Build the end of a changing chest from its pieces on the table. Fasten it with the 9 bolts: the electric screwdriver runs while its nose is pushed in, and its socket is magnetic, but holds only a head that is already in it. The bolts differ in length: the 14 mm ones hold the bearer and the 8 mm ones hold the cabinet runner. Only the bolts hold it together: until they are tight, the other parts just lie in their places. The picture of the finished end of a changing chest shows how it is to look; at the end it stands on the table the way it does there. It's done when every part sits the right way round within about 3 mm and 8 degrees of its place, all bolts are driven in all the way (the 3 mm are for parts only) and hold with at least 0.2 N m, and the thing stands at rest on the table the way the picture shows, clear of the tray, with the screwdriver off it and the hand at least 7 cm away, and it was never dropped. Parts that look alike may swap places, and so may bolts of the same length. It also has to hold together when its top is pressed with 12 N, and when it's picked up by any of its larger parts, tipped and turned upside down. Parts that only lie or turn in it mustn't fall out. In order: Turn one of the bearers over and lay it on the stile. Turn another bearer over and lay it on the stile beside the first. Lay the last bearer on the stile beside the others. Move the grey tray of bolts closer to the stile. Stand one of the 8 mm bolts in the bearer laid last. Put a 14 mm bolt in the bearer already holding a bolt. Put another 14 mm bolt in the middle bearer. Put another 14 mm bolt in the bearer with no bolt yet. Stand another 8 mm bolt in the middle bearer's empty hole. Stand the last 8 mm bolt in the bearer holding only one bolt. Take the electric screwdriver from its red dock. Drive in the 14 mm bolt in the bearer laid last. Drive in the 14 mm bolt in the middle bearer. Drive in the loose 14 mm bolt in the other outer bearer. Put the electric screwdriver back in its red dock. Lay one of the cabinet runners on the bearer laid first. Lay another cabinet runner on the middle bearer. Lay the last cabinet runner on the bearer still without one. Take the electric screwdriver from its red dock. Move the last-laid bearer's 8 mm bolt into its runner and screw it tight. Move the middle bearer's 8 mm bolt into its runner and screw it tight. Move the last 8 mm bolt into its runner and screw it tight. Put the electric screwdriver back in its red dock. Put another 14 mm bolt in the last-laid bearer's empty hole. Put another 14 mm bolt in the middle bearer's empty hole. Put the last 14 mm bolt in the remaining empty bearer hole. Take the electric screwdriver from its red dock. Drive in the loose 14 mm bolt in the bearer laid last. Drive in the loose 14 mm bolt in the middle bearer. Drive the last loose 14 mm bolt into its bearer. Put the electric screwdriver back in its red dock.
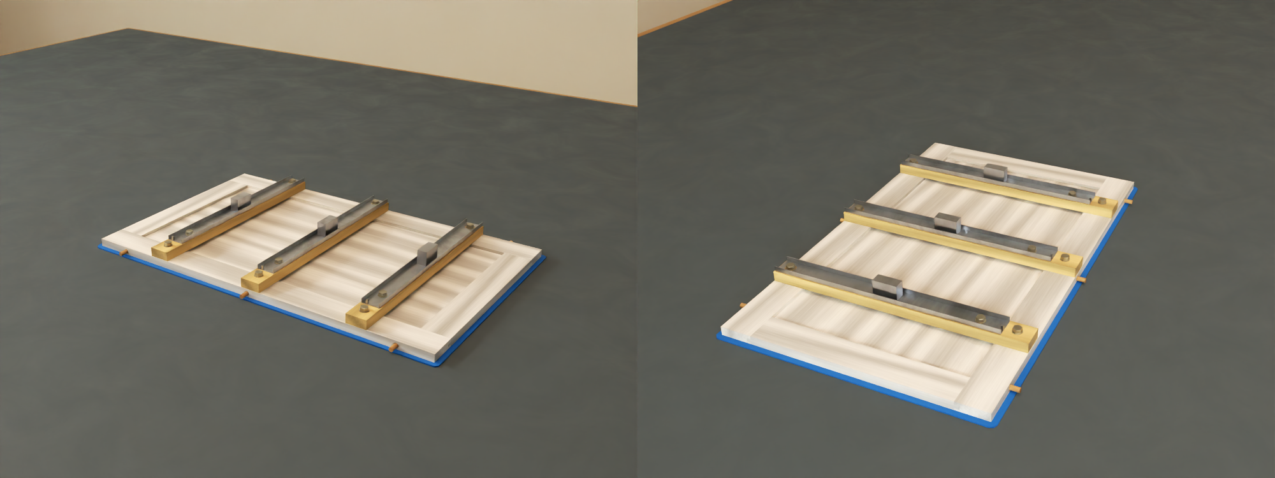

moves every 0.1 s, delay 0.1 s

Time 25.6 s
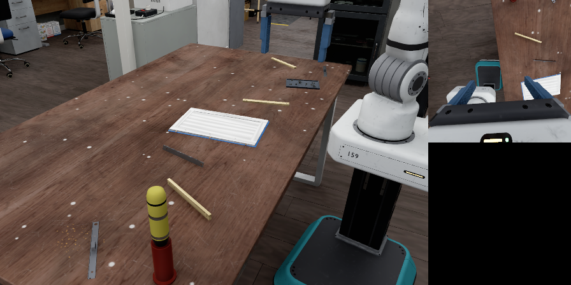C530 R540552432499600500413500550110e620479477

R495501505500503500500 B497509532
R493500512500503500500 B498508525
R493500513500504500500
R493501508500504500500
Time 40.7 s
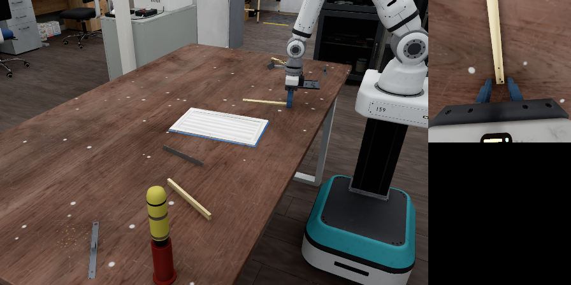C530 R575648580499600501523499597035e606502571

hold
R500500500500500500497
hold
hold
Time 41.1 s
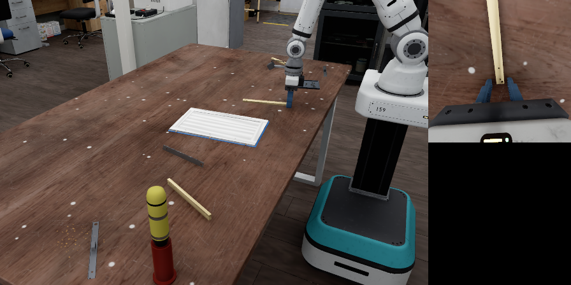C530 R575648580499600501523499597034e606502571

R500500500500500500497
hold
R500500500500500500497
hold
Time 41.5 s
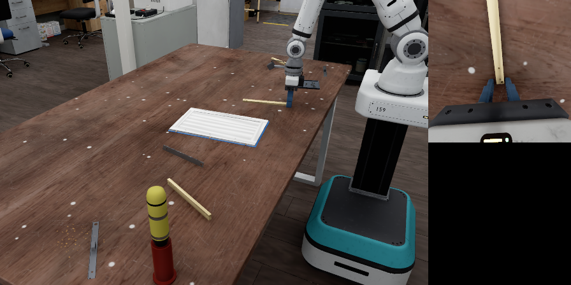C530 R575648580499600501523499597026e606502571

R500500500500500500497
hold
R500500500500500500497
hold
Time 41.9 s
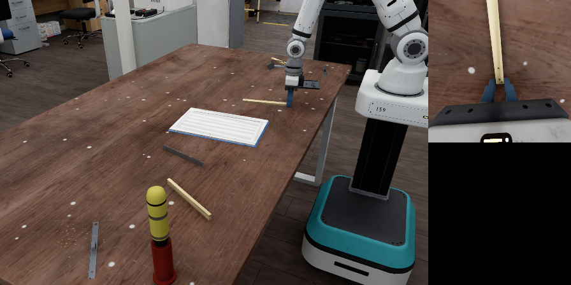C530 R575648580499600501523499597019e606502571

R500500500500500500497
hold
R500499500499499499500
R501492500499498495496
R502482501498497491509
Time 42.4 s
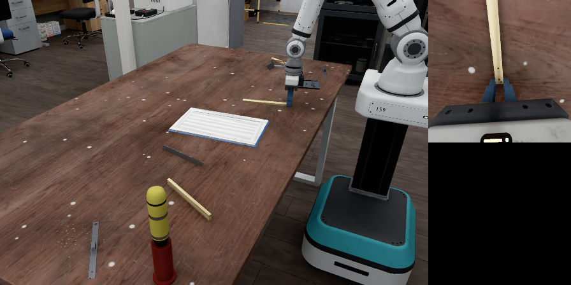C530 R575647580501600500522500597016e606502571

R503473501498496486500
R503470501497494484500
R501470501498492483500
R501471501498489483500
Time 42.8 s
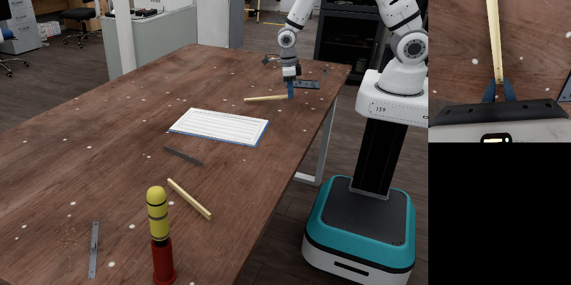C530 R576637580519598497515499599016e609499570

R500473501499487484500
R500475500500487485500
R501478500501486485500
R502481501501485485500
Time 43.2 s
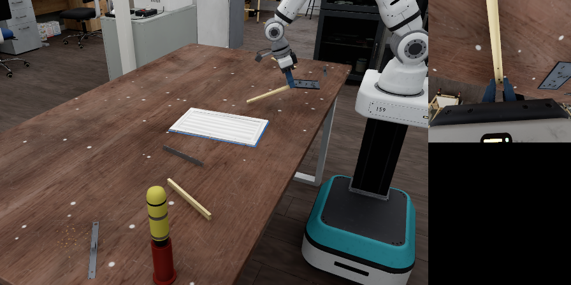C530 R576626580540591502498499600017e609499568

R502482501501485486500
R501482501502485487500
R501482500503485488500
R501484500504484488500
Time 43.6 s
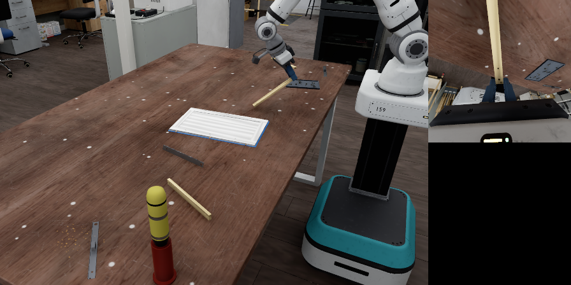C530 R577619580556582514476499597017e606501564

R501485500505484488500
R501486499505484489500
R500486500505484489500
R500486500506484490500
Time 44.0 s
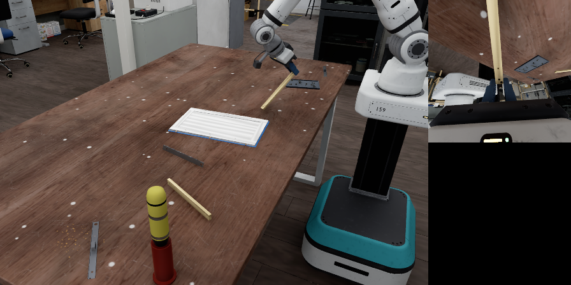C530 R578613580562571533455499589017e603502559

R500487501507484490500
R501488500507484490500
R501489500508484490500
R501490500509484491500
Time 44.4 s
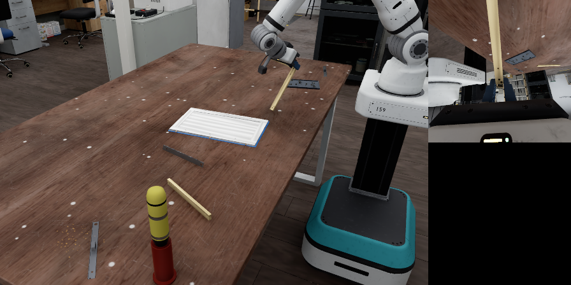C530 R578607581562558553435499576017e602503553

R501490500509484491500
R500490500509484491500
R500491500510484492500
R501493500511485493500
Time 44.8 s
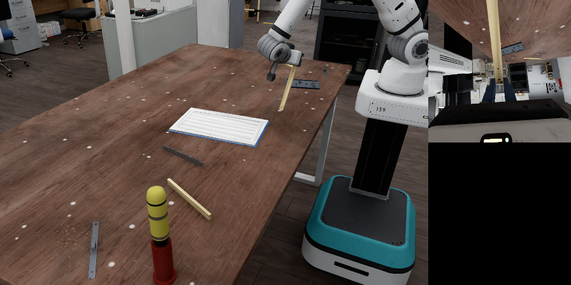C530 R578603581554542573420500559017e601504546

R501493499512485493500
R500493499512485493500
R501495499513486494500
R502497500514488494500
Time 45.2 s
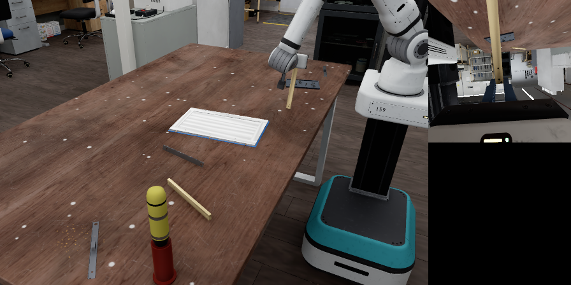C530 R578601581540524589409499541017e600506540

R501498500516489494500
R501499499517490494500
R501500498517491495500
R501501498516493496500
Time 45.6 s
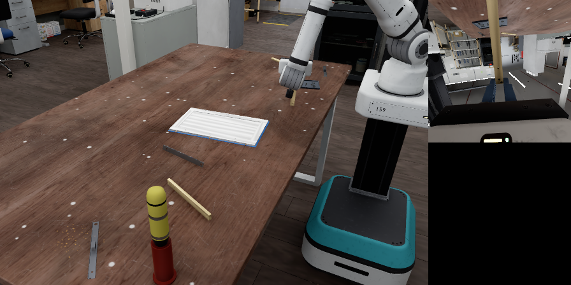C530 R579600581526501596404500526017e596512534

R499502492
R497503483501499499500
R495504475494500501500
R495506470490500502500
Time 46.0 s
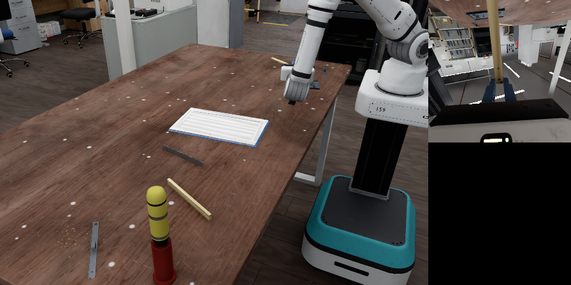C530 R578601576521491597402500522017e592518529

R494508470486500504500
R494509471482500504500
R494509473480501504500
R494511475480501504500
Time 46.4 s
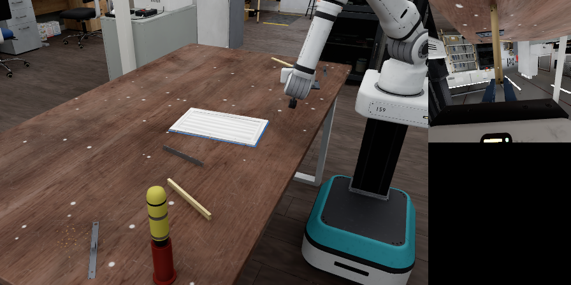C530 R576604564521512597402500521017e598514523

R494513476480500505500
R494514477480500505500
R495515477480500505500
R494516477479500504500
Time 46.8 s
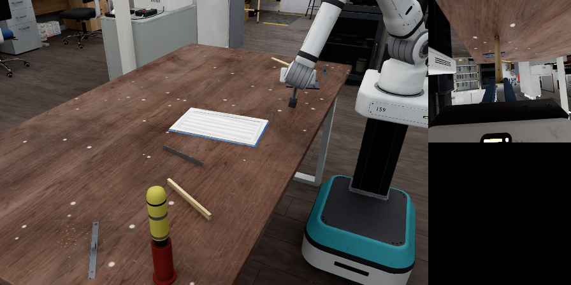C530 R574609555520536591402499522017e604508523

R495517477479500504500
R495518478480500505500
R495520480480500505500
R495521481480500504500
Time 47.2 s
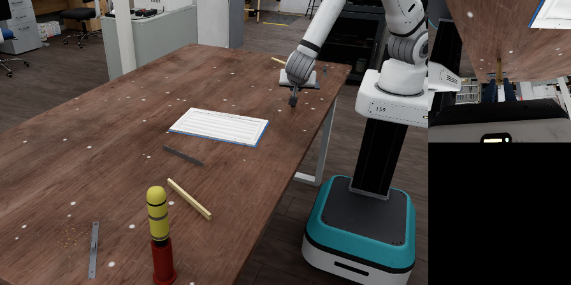C530 R571617544517564575402499522017e608504524

R496522484480500504500
R497522485480500505500
R498523487479500505500
R498524488480500504500
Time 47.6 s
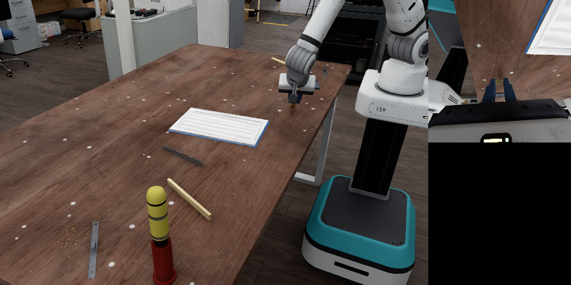C530 R570626537512583555403499522017e610501527

R497521491483500503500
R498517493486500503500
R499514495488500503500
R500513496489500502500
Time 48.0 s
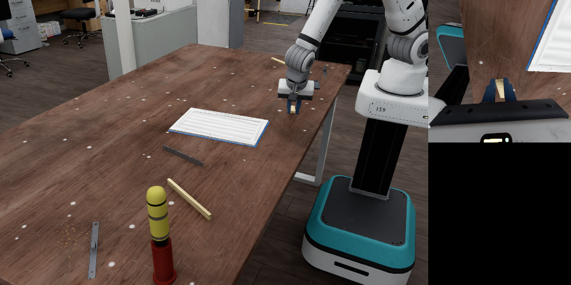C530 R569634534508594534403500523017e610500531

R499514497490500502500
R498514497490500503500
R499514497490500503500
R500513498489500502500
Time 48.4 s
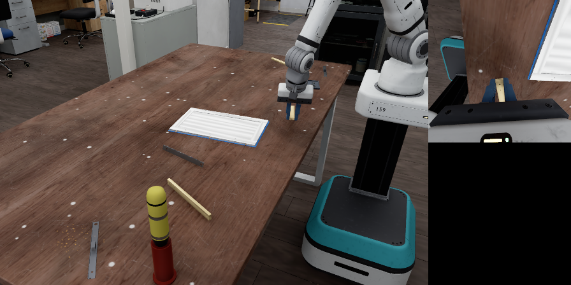C530 R568639532504598521403499522016e608501534

R501514499489500502500
R502514499489500502500
R502513498490500502500
R501512498492500502517
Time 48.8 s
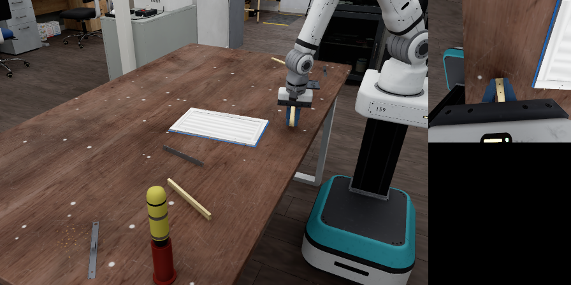C530 R568645532501600506403500523017e606502538

R500508499495500501500
hold
hold
hold
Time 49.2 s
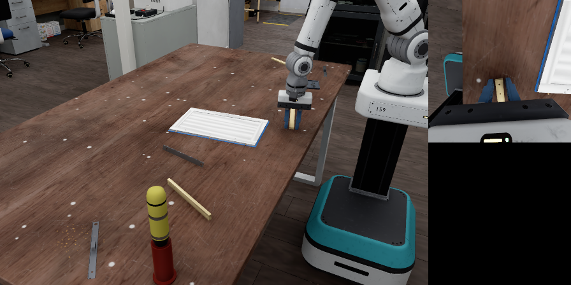C530 R568648532500600500403500523031e603503539

hold
R500498500
R501491503
R502483508
R504477521
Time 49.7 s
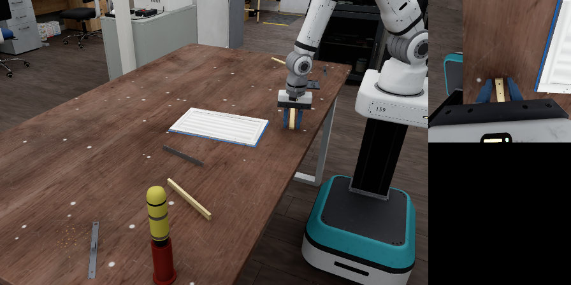C530 R569647532500600500403500523034e604503540

R507476534
R509481540
R510488539
R507497529
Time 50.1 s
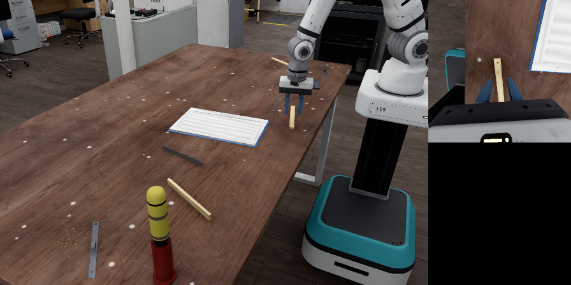C530 R571638544500600500403500523034e612496548

R504503519
R502504509
hold
hold
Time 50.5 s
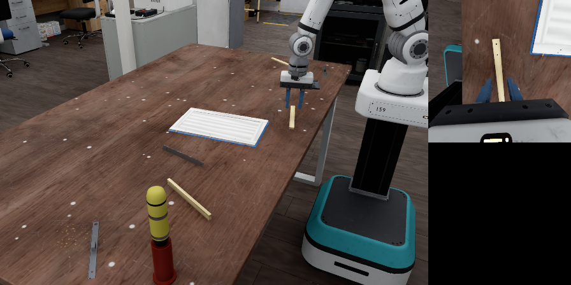C530 R573638552500600500403500523034e613495553

hold
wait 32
R500501500
R500508500
R500515500
